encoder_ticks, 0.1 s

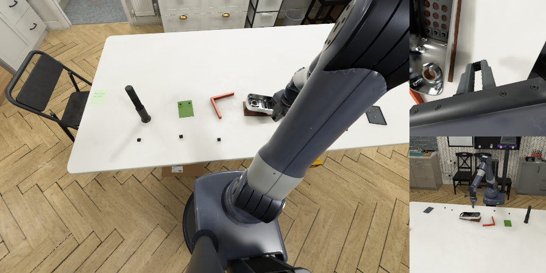R joints 34 28 106 4 43 30, 382 -203 84, 8 0 -100, -92 -39 -8, 15. Torso joints 430. Base. Camera 5 147 676, 46 -4 -88, -10 -100 0
2430,2365,3253,2091,2537,2395,15,430,0,0,2048

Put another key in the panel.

2437,2382,3215,2101,2540,2638,12,430,0,0,2048
